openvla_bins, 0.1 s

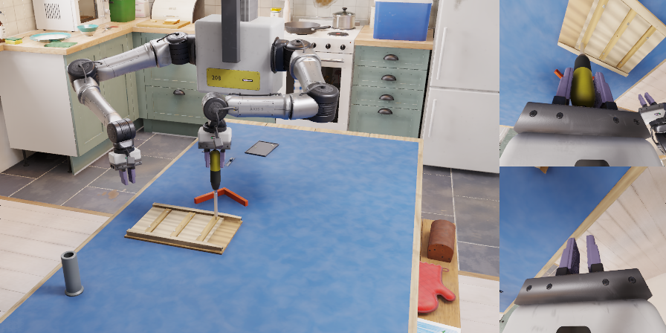R -416 45 1851, 6 94 33, -83 23 -51, 16. L -104 -14 1633, -1 93 37, -100 -2 3, 32. Base. Camera 877, 0 -91 -41

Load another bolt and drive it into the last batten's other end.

128 128 128 128 128 128 42 128 129 128 128 128 128 0 128 128 128
